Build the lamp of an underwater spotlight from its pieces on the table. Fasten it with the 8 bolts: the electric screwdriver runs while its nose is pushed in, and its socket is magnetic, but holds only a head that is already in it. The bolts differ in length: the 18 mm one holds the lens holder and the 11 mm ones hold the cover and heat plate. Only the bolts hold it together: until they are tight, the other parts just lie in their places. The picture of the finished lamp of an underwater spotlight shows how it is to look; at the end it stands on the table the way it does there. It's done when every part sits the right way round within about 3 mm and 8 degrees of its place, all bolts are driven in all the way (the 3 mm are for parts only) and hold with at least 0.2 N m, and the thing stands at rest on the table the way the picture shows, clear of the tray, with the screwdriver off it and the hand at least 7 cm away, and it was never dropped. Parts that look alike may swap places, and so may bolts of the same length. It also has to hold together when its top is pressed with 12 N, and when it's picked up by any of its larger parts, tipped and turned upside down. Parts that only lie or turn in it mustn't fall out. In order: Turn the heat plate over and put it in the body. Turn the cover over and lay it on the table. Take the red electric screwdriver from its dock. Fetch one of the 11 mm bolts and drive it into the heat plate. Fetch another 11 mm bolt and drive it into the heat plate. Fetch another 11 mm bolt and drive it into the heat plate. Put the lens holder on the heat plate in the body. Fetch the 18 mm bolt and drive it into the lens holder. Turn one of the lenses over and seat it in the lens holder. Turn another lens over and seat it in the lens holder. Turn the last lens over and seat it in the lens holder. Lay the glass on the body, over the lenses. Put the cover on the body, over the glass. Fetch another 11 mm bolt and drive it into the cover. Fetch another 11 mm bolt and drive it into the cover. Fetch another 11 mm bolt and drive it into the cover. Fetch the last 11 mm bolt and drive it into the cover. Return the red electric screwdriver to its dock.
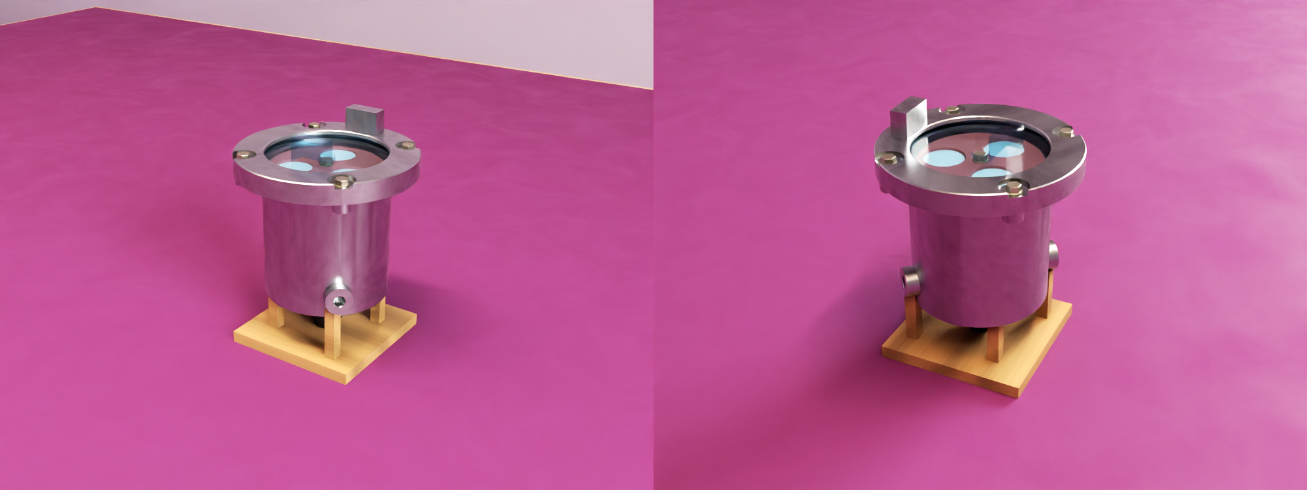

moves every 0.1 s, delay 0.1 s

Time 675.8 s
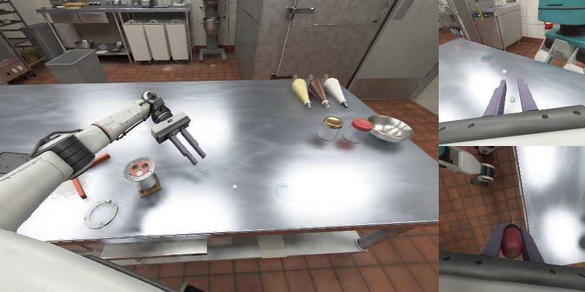C544 R610560278499600502530498595036e629520212 L483608345565542437431499428027e416569315 E518545

L502520502
L500513501
L499507500
hold
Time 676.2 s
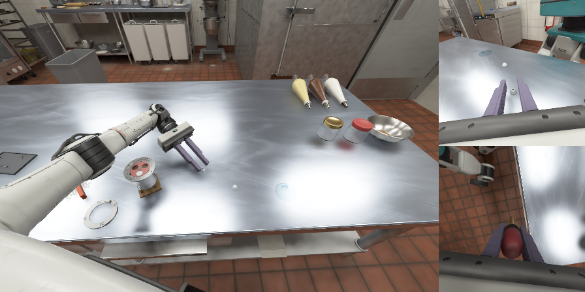C544 R610560278499600502530498595036e629520212 L485617346565540436430498428027e424570316 E518545

hold
hold
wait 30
L500501500
L500503500
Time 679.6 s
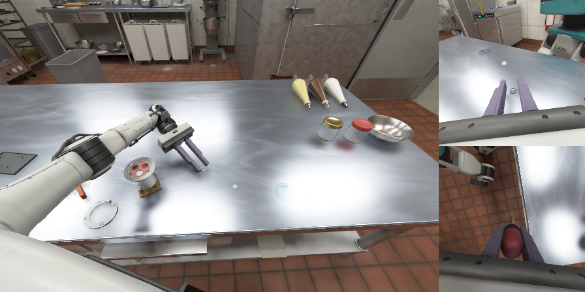C544 R610560278499600502530498595036e629520212 L485618346565540436430498428027e424570316 E518545

L500506501
L500507501
L500506500
L500503500
